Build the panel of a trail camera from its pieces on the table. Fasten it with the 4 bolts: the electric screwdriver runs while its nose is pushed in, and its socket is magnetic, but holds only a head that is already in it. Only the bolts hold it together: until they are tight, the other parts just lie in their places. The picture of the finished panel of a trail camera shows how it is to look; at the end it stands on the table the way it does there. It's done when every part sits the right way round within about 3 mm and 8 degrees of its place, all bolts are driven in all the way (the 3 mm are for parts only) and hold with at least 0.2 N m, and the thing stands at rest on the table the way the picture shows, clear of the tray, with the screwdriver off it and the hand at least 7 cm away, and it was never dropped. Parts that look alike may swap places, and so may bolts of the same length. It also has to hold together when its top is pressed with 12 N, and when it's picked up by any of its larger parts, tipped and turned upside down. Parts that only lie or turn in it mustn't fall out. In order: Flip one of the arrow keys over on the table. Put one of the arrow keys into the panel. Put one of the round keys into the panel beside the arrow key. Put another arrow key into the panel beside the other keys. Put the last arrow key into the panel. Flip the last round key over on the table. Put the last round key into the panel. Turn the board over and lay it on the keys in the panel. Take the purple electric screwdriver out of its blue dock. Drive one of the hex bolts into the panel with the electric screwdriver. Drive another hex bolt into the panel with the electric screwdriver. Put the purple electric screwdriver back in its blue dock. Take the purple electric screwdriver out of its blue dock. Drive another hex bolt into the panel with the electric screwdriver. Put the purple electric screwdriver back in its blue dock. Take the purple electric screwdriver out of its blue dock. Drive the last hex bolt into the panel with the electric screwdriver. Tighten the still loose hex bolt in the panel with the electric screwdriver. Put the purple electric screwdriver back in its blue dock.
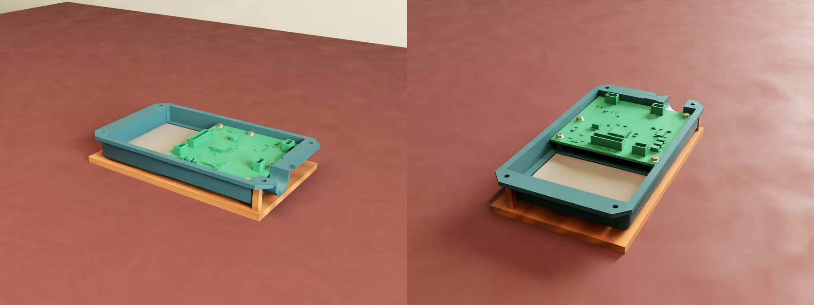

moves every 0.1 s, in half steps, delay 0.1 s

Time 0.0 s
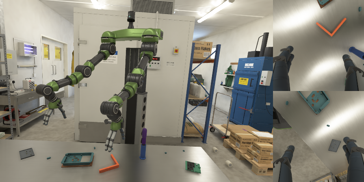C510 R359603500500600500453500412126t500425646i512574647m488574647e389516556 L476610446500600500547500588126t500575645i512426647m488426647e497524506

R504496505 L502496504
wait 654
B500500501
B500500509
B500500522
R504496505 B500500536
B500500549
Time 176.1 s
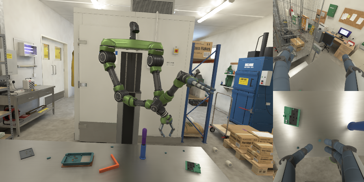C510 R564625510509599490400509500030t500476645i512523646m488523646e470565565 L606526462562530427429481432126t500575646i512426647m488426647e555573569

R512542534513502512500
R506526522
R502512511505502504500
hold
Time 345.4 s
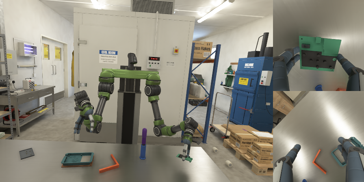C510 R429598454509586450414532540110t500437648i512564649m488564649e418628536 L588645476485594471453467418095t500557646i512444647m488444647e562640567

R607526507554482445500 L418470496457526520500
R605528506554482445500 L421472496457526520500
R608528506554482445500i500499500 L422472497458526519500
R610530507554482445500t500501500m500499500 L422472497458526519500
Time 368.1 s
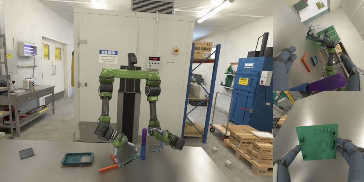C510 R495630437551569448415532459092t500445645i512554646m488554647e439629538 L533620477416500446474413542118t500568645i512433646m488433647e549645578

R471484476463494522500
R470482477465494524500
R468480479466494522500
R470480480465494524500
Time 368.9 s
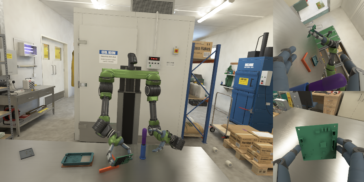C510 R485624428539555426415491448092t500445645i512554646m488554647e437629538 L533620477416500446474413542118t500568645i512433646m488433647e549645578

R472478487468492526500
R474478488468490526500
R474480488470490527500
R474482491470488527500
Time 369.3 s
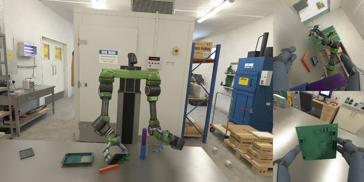C510 R481621425536546419420470448092t500445645i512554646m488554647e437630538 L533620477416500446474413542118t500568645i512433646m488433647e549645578

R473482492471488528500
R475482494475490526500
R482488497484494518500
hold
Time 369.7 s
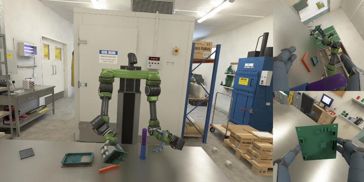C510 R477618424535537414430449449092t500445645i512554646m488554647e436630538 L533620477416500446474413542118t500568645i512433646m488433647e549645578

hold
hold
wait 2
R497496500494498505500
R491492498486494515500
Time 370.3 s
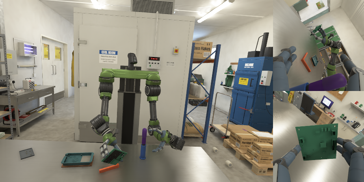C510 R476617423535536413433445450092t500445645i512554646m488554647e436630538 L533620477416500446474413542118t500568645i512433646m488433647e549645578

R485488496480490523500
R480486497477488528500
R477484498474488531500
R477486500476486532500
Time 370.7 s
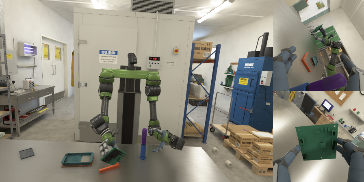C510 R474616422535531412441434453092t500445645i512554646m488554647e436630538 L533620477416500446474413542118t500568645i512433646m488433647e549645578

R477488500476486532500
R479490502478486533500
R478492503479486534500
R478494503479486534500
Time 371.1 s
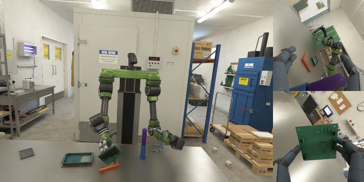C510 R470614422537525411458419459092t500445645i512554646m488554647e435630538 L533620477416500446474413542118t500568645i512433646m488433647e549645578

R476498505482484534500
R477500508484484535500
R477502508485484536500
R476502509485484536500
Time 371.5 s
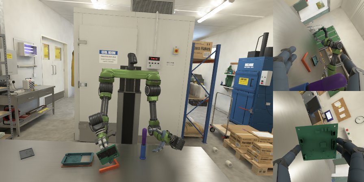C510 R466614423541523412481408467092t500445645i512554646m488554647e434631539 L533620477416500446474413542118t500568645i512433646m488433647e549645578

R476504509486484535500
R474506511488482536500
R473510512490482537500
R475512514491482538500
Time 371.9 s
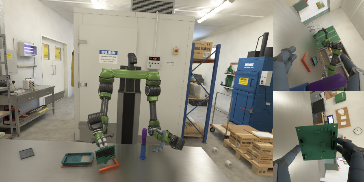C510 R463615424544525414500404473092t500445645i512554646m488554647e433631540 L533620477416500446474413542118t500568645i512433646m488433647e549645578

R475514516492482537500
R474516518494482538500
R472518521495482536500
R469520522497482538500
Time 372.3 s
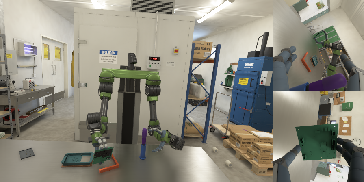C510 R459617426547530417523405479092t500445645i512554646m488554647e433631540 L533620477416500446474413542118t500568645i512433646m488433647e549645578

R466522522500482537500
R466524522500482537500
R465526524502480537500
R465526524502480537500
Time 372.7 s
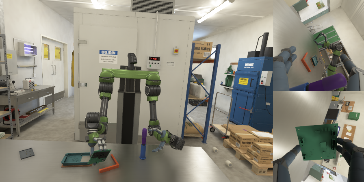C510 R454621429548539422545412484092t500445645i512554646m488554647e432632542 L533620477416500446474413542118t500568645i512433646m488433647e549645578

R464526525504480538500i500492501
R462528527507482538500
R462530531510482537500
R460530533511482536500
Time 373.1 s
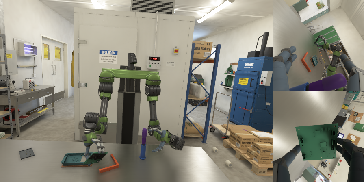C510 R448626433547551428564424488092t500445645i512554647m488554647e431633543 L533620477416500446474413542118t500568645i512433646m488433647e549645578

R458530533511480536500
R456530535514480535500
R455530536515482534500
R454530538515482534500
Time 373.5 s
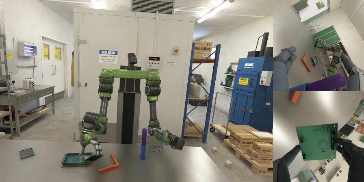C510 R441632438543564436579439492092t500445645i512554647m488554647e430634544 L533620477416500446474413542118t500568645i512433646m488433647e549645578

R453530542516482532500
R454530545519482532500
R455530546520484530500
R455528546521484528500
